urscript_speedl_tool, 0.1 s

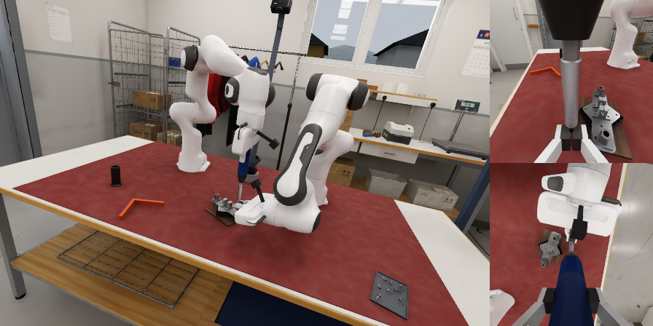R 36 265 778, 0 100 0, -31 0 -95, 34. L 44 453 774, -85 18 50, 51 0 86, 2. Camera 576, 5 35 94, 99 -13 0

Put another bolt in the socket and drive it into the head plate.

speedl(in_tool([0.002, 0.001, -0.016, 0.00, 0.00, 0.00]), a=5) # right
rq_move(178) # right
speedl(in_tool([0.000, 0.000, 0.000, 0.00, 0.00, 0.00]), a=5) # left
rq_move(255) # left
